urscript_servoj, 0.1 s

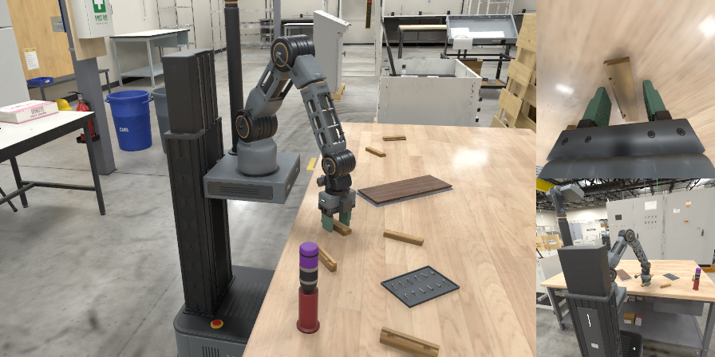R joints 39 32 119 0 28 6, 362 -244 14, 0 0 -100, 71 70 0, 51. Torso joints 432. Base. Camera 449 -1355 616, -23 89 -38, 97 24 -3
servoj([0.6810, 0.5623, 2.0850, 0.0018, 0.4971, 0.1064])
rq_move(117)
set_torso([0.432])
set_base([0.000, 0.000, 0.0000])

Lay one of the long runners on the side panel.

servoj([0.6810, 0.5630, 2.0843, 0.0019, 0.4973, 0.1150])
rq_move(226)
set_base([0.000, 0.000, 0.0002])
